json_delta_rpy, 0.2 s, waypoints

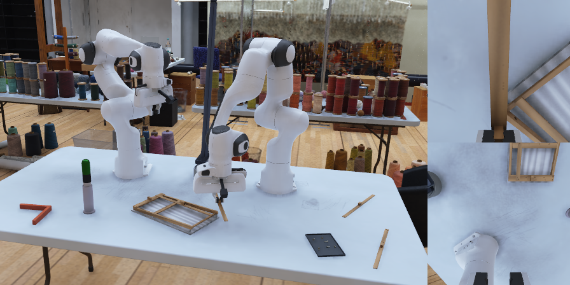R 229 -167 368, 0 0 -100, 91 -42 0, 20. L 440 166 92, 0 0 -100, 36 -93 0, 7. Camera 1976 465 808, -93 -20 -30, -21 98 2

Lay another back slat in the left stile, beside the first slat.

{"right": {"position": {"x": 0.3, "y": -0.1, "z": 0.2}, "rotation": {"roll": 0.1, "pitch": 0.0, "yaw": 0.0}}, "left": {"position": {"x": -3.3, "y": -33.9, "z": 4.0}, "rotation": {"roll": -0.5, "pitch": 0.1, "yaw": 8.5}, "grip": 0.00}}
